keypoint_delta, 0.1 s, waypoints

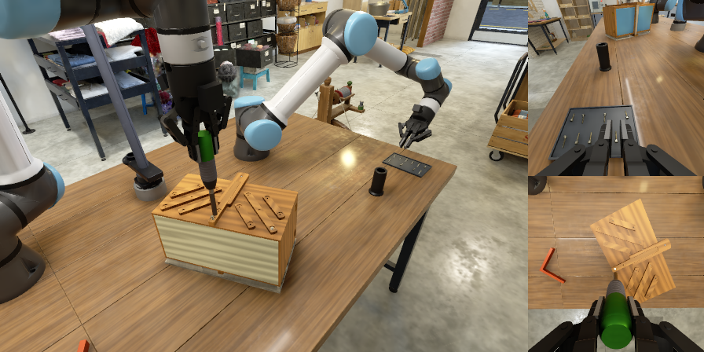R -115 255 472, 0 100 2, 69 -1 72, 31. L 525 551 1007, -59 54 -59, -68 6 73, 10. Camera 619, -1 57 82, 100 3 0

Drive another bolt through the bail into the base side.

R500499502507499503494500489 L509525514504493489507496493
